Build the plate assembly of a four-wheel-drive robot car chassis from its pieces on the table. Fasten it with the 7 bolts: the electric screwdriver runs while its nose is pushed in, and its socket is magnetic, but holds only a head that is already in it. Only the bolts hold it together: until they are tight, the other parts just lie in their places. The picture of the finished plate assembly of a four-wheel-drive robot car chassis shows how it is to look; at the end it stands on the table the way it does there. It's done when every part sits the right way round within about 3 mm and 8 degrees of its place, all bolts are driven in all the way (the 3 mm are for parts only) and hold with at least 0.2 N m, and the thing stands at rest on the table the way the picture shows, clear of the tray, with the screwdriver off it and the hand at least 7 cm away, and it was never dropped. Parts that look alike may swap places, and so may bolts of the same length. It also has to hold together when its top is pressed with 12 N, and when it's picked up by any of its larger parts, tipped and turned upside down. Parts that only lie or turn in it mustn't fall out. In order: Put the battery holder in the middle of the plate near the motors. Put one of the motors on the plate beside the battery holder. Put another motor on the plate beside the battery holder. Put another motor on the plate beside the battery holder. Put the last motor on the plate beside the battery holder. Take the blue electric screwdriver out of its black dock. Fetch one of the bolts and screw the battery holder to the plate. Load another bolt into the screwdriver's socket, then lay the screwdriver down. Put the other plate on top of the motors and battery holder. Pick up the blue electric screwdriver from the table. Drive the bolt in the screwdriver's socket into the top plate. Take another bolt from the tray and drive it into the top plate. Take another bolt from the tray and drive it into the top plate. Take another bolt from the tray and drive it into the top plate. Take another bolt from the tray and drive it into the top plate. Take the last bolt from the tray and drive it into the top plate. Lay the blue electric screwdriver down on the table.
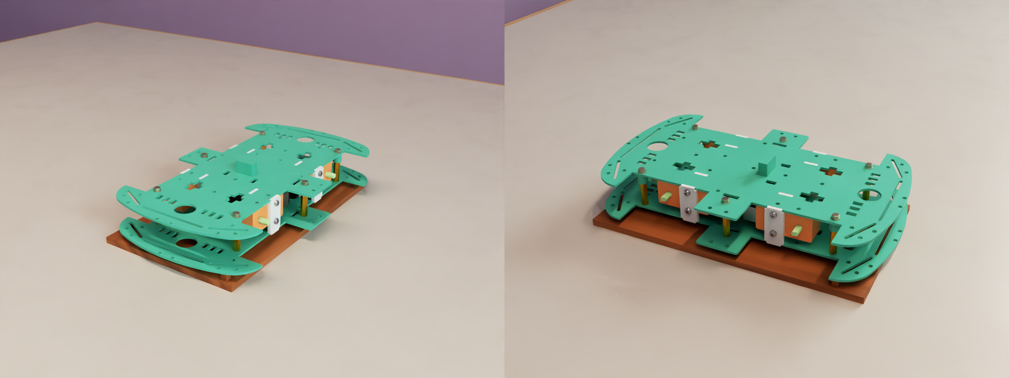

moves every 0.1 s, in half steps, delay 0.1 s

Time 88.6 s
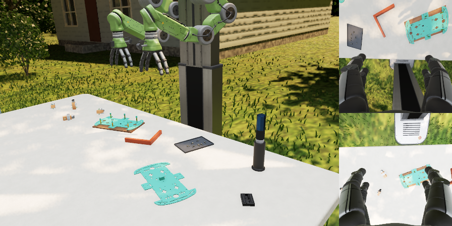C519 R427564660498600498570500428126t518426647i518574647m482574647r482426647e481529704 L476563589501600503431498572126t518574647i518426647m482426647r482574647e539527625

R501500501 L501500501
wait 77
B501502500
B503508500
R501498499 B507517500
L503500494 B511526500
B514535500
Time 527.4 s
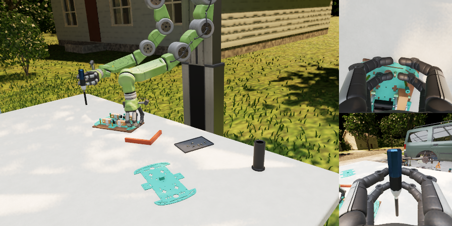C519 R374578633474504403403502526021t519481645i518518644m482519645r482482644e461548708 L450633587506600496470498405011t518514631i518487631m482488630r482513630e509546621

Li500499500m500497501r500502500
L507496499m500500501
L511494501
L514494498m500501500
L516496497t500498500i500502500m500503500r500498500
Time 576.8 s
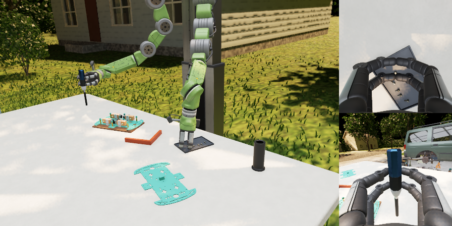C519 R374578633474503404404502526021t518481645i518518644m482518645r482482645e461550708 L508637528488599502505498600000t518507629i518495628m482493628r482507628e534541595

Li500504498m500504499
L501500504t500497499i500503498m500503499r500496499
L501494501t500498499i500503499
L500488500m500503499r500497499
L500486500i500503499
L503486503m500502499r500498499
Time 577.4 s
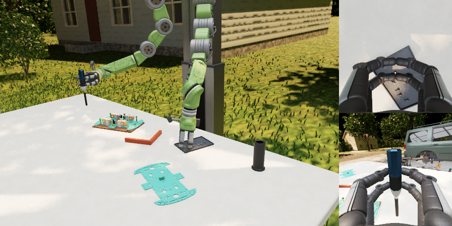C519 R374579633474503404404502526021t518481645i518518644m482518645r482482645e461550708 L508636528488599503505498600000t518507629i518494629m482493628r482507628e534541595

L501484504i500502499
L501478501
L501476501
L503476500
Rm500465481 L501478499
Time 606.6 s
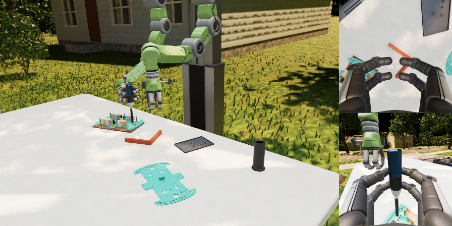C519 R444592589528503404404502472021t518481644i518518645m482519645r482482644e469553701 L477602558497600497520498402013t518515631i518486631m482486631r482515630e527541618

Ri499465480m499464480r499536479
Ri499465480m499464480r499536479
Ri499465480m499464480r499536479
Ri499465480m499464480r499536479
Rt501523489i499465480m499464480r499536479
Ri499465480m499464480r499536479
Ri499465480m499464480r499536479
Ri499465480m499464480r499536479
Rt500523489i499465480m499464480r499536479
Ri499465480m499464480r499536479
Ri499465480m499464480r499536479
Ri499465480m499464480r499536479
Ri499465480m499464480r499536479
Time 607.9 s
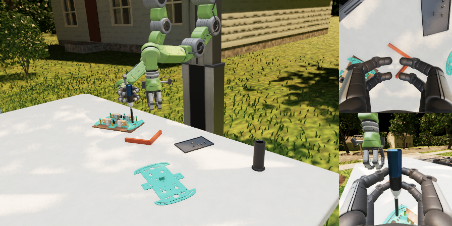C519 R444592589528503404404502472021t519481644i518518645m482519645r482482644e469553701 L477602558497600497520498402013t518515631i518486631m482486631r482515630e527541618

Ri499465480m499464480r499536479
Ri499465480m499464480r499536479
Ri499465480m499464480r499536479
Ri499465480m499464480r499536479
Ri499465480m499464480r499536479
Ri499465480m499464480r499536479
Ri499465480m499464480r499536479
Ri499465480m499464480r499536479
Ri499465480m499464480r499536479
Ri499465480m499464480r499536479
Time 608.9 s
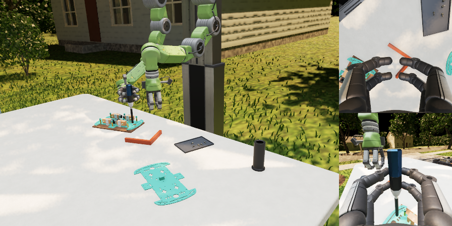C519 R444592589528503404404502472021t519481644i518518645m482519645r482482644e469553701 L477602558498600497520498402013t518515631i518486631m482486631r482515630e527541618

Ri499465480m499464480r499536479
Ri499465480m499464480r499536479
Ri499465480m499464480r499536479
Ri499465480m499464480r499536479
Ri499465480m499464480r499536479
Rm499464480r499536479
Rm499464480
Rm499464480
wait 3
R501490501
R503478503
R500462506501500501500
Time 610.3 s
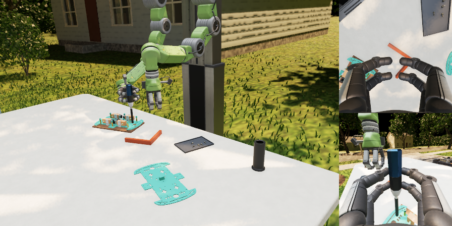C519 R444591589528503404404502472021t519481644i518518645m482519645r482482644e469553701 L477602558498600497520498402013t518515631i518486631m482486631r482515630e527541618

R495452510504498504500
R480452523511498515500
R465464542519496524500
R449480560527494532500
R437494571535494538500
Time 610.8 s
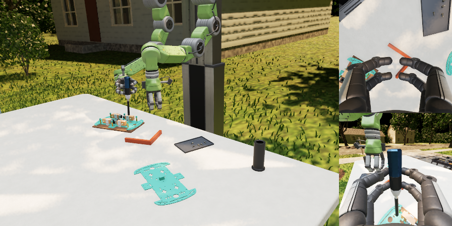C519 R441582594528513405405495471021t519481644i518518645m482519645r482482644e473550706 L477602558497600497520498402013t518515631i518486631m482486631r482515630e527541618

R431504576539492543500
R433512577540488542500
R434518576539486540500
R433522575539484540500
R433526572541482539500
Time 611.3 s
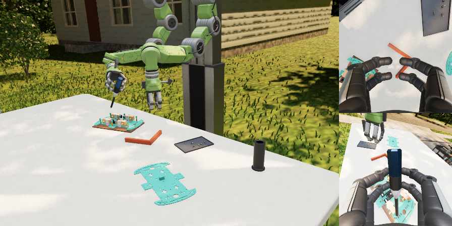C519 R424585612525551418413474458021t519481645i518518645m482519645r482482644e472546708 L477602559497600497520498402013t518515631i518486631m482486631r482515630e527541618

R433530572541480536500
R436536572541478533500
R437536571541476530500
R439540569540476529500
R439544569541474527500
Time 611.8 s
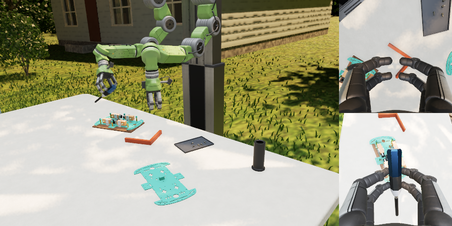C519 R408595630516582445432468434021t519481645i518518645m482519645r482482644e464543704 L477602559497600497520498402013t518515631i518486631m482486631r482515630e527541618

R442550567541474525500
R443552562540474523500
R446556560540474520500
R448558558539474519500
R455560552535476514500
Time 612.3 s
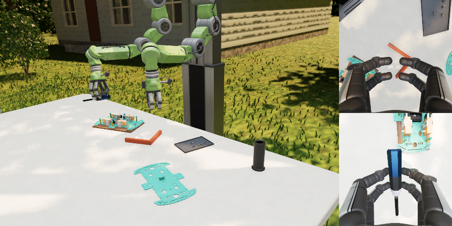C519 R392610648506597478455483412021t519481645i518518645m482519645r482482644e454543699 L477602559497600497520498402013t518515631i518486631m482486631r482515630e527541618

R464562546531478513500i500464480
R476560533521484511500r500536480
R489558518512490508500
R500548508
R504536502t499523489
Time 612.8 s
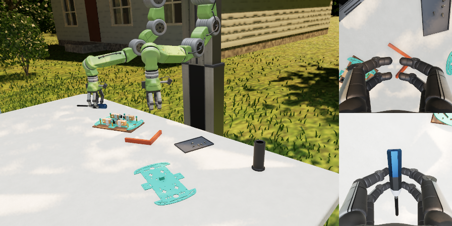C519 R383626658498600500470500405021t519481645i518518645m482519645r482482645e448545695 L477602559498600497520498402013t518515631i518486631m482486631r482515630e527541618

R506524500
R506514500i500465480
Rt500523490r500535480
R503504500t500520491i500468483m500467483r500532483
Rt500509497i500485494m500484494r500516494
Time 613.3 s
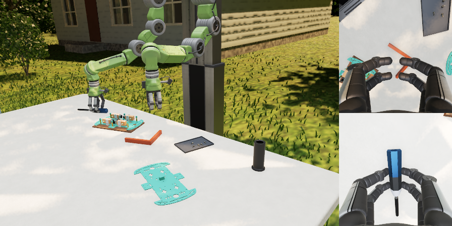C519 R383632659497600501471500404021t518481645i518518645m482519645r482482644e447546695 L477602559497600497520498402013t518515631i518486631m482486631r482515630e527541618

Rt500500499i500500501m500500501r500501500
Rt500499500i500501500m500501500r500499500
Rt500499500i500502500m500502500
Rt500499500i500502500m500502500r500499500
Rt500497500i500503500m500503500r500498500
Rt500493501i500508501m500507501r500492501
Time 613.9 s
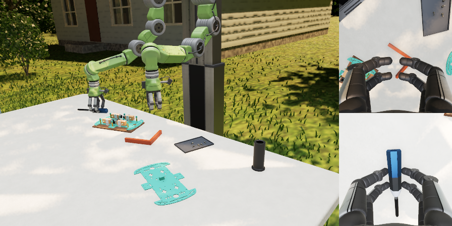C519 R383632659497600501471500404027t518478645i518521645m482521645r482478645e447546695 L477602559498600497520498402013t518515631i518486631m482486631r482515630e527541618

Rm500507501r500492501
R501498501t500496501i500506501m500506501r500494501
hold
hold
Rt500499500
Ri500501500
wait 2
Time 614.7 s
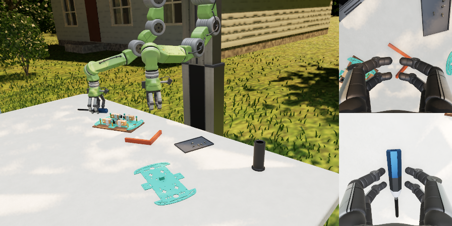C519 R383632659497600501471500404044t518470646i518530646m482529647r482471646e447546695 L477602559498600497520498402013t518515631i518486631m482486631r482515630e527541618

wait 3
R503496500
R503490500
R500480500
R500468500
R500452500
R504442502
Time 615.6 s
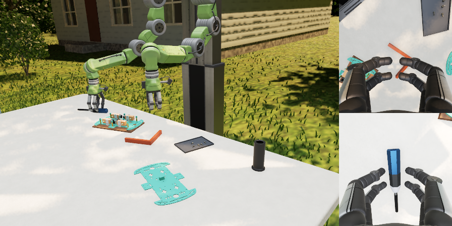C519 R383628658497600501471500404044t518470646i518530646m482529647r482471646e448546695 L477602559498600497520498402013t518515631i518486631m482486631r482515630e527541618

R503434500
R501432501
R500440500
R501456501
R501474501
